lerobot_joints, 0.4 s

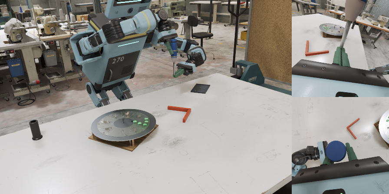R joints 141 6 -86 94 -100 94 -92, 518 48 299, 50 0 -86, 0 -100 0, 34. L joints 93 47 -72 99 -40 43 -74, 518 59 156, -1 -97 -24, -100 1 -1, 2. Torso joints 355. Base. Camera 1489 -1026 645, -69 60 -39, 67 74 -6
{"right_j1.pos": 141.1, "right_j2.pos": 6.0, "right_j3.pos": -85.5, "right_j4.pos": 94.5, "right_j5.pos": -99.5, "right_j6.pos": 94.4, "right_j7.pos": -92.1, "right_grip.pos": 31, "left_j1.pos": 92.6, "left_j2.pos": 46.9, "left_j3.pos": -71.7, "left_j4.pos": 99.1, "left_j5.pos": -40.0, "left_j6.pos": 43.0, "left_j7.pos": -74.5, "left_grip.pos": 2, "t1.pos": 354.6, "forward.pos": 0.0, "left.pos": 0.0, "turn_left.pos": 0.0}

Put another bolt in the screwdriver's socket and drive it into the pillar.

{"right_j1.pos": 140.8, "right_j2.pos": 6.1, "right_j3.pos": -85.7, "right_j4.pos": 94.7, "right_j5.pos": -99.8, "right_j6.pos": 94.0, "right_j7.pos": -91.9, "right_grip.pos": 0, "left_j1.pos": 83.2, "left_j2.pos": 44.5, "left_j3.pos": -63.8, "left_j4.pos": 96.4, "left_j5.pos": -31.9, "left_j6.pos": 44.9, "left_j7.pos": -85.1, "left_grip.pos": 0, "t1.pos": 354.6, "forward.pos": -0.1, "left.pos": 0.0, "turn_left.pos": 0.0}
